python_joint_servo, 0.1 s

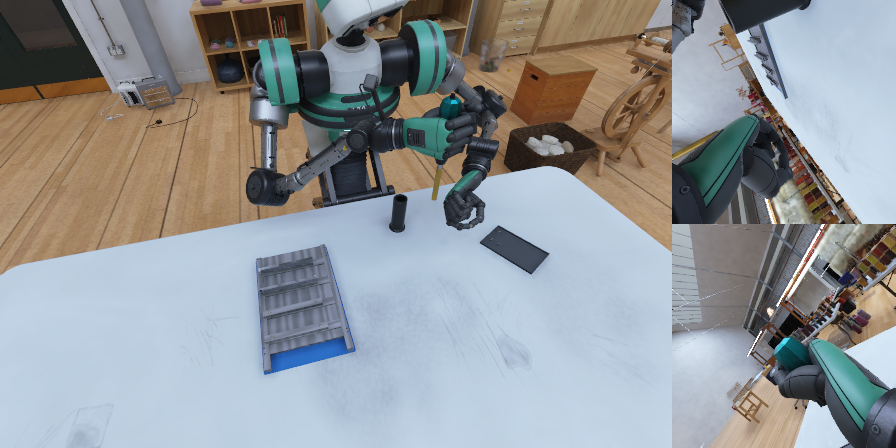R joints 48 18 -40 119 35 -29 96, 482 128 411, -5 99 11, 98 3 19, 0, tips 36 64 103, 20 37 72, 5 36 72, -9 31 70, -21 29 68. L joints 9 55 -15 129 54 -33 -86, 521 165 140, 94 0 -34, 7 98 18, 0, tips 18 -40 106, 19 -53 108, 7 -44 70, -10 -41 62, -21 -40 56. Torso joints 213. Base. Camera 958 -239 694, -69 13 -71, 23 97 -5
right.servo_j([0.833, 0.306, -0.694, 2.071, 0.615, -0.509, 1.675])
right.gripper.move(0.000)
right.move_thumb(0.036, 0.064, 0.103)
right.move_index(0.020, 0.037, 0.072)
right.move_middle(0.005, 0.036, 0.072)
right.move_ring(-0.009, 0.031, 0.070)
right.move_little(-0.021, 0.029, 0.068)
left.servo_j([0.165, 0.955, -0.267, 2.244, 0.936, -0.583, -1.502])
left.gripper.move(0.000)
left.move_thumb(0.018, -0.040, 0.106)
left.move_index(0.019, -0.053, 0.108)
left.move_middle(0.007, -0.044, 0.070)
left.move_ring(-0.010, -0.041, 0.062)
left.move_little(-0.021, -0.040, 0.056)
torso.move(0.213)
base.move(0.000, 0.000, 0.000)

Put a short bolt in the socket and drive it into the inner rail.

right.servo_j([0.842, 0.234, -0.666, 2.029, 0.529, -0.549, 1.689])
right.move_thumb(0.034, 0.073, 0.096)
right.move_index(0.020, 0.043, 0.052)
right.move_middle(0.004, 0.043, 0.050)
right.move_ring(-0.011, 0.041, 0.046)
right.move_little(-0.022, 0.038, 0.045)
left.servo_j([0.105, 0.778, -0.280, 2.275, 0.632, -0.527, -1.466])
left.move_thumb(0.018, -0.041, 0.105)
left.move_index(0.019, -0.052, 0.107)
left.move_middle(0.007, -0.044, 0.069)
left.move_little(-0.021, -0.040, 0.055)
